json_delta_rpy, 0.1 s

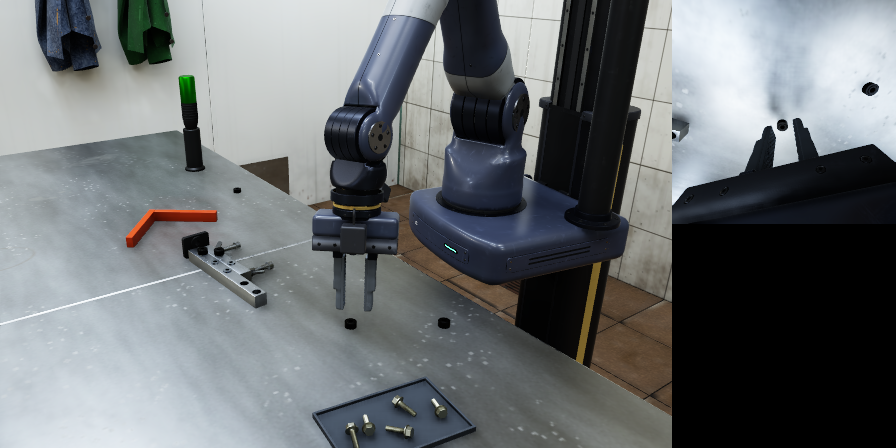R 414 218 797, 8 15 -99, -86 50 0, 27. Base. Camera 716 884 1218, -35 -85 -39, -92 38 0

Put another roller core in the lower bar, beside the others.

{"arm": {"position": {"x": 0.3, "y": 0.7, "z": -0.5}, "rotation": {"roll": -0.5, "pitch": 0.2, "yaw": 0.0}}}
